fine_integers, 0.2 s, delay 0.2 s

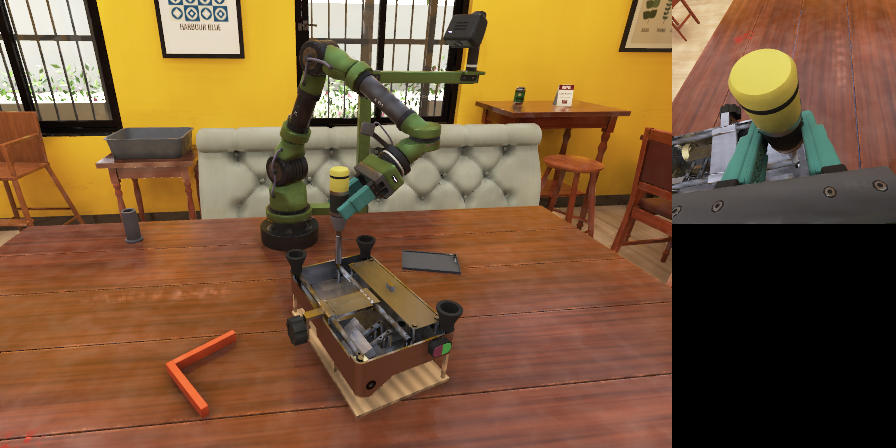R 353 99 239, 21 -79 -57, -97 -26 0, 37. Camera 1075 -6 535, -90 12 -42, 13 99 1
35271,9940,23884,18863,-14460,9832,3679

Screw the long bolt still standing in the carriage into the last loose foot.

35166,9955,23875,20747,-12526,10826,2759
